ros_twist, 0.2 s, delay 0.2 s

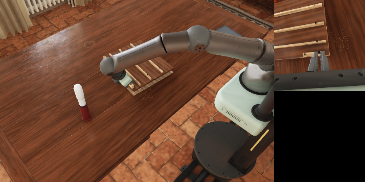R 479 432 98, 5 -53 -85, -98 11 -14, 6. Base. Camera -113 934 963, 47 -43 -77, -68 -73 0

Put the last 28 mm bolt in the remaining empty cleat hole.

twist: {linear: {x: 0.000, y: 0.000, z: -0.020}, angular: {x: 0.00, y: 0.00, z: 0.00}}
gripper: {position: 0.000}
cmd_vel: {linear: {x: 0.000, y: 0.000}, angular: {z: 0.00}}
